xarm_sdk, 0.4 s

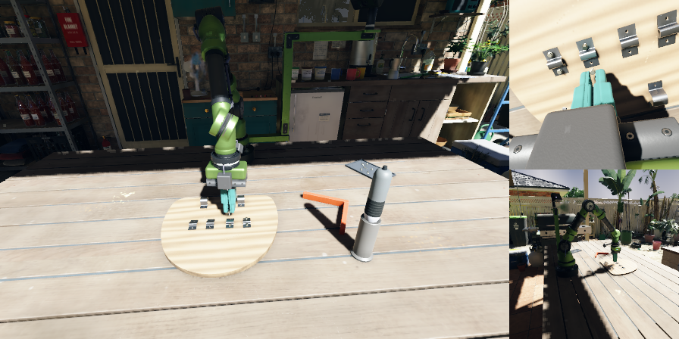R 401 -8 49, 2 -1 -100, -14 -99 0, 6. Camera 906 29 422, -88 5 -47, 7 100 -2
arm.set_servo_cartesian([400.6, -8.0, 49.2, 179.8, -1.4, -7.8])
arm.set_gripper_position(55)

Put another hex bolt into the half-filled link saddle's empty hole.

arm.set_servo_cartesian([402.0, -7.9, 40.6, 180.0, -3.2, -1.8])
arm.set_gripper_position(34)
